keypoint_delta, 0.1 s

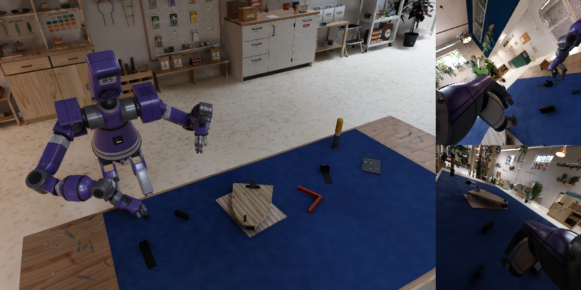R -399 1027 1026, 23 96 15, 91 -16 -38, 0, tips 17 37 119, 17 57 122, 6 45 62, -10 44 56. L -130 842 1263, -3 91 -42, 7 42 90, 24, tips 15 -27 124, 24 -66 125, 7 -66 125, -10 -40 66. Base. Camera 1104, -3 54 84, 100 5 0

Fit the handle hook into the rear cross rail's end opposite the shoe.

R494525503490491537490495536t500499500i500500500m500500500r500500500 L500500500500498495501501503t500501500i499500500m500501500r500500500 B500500500
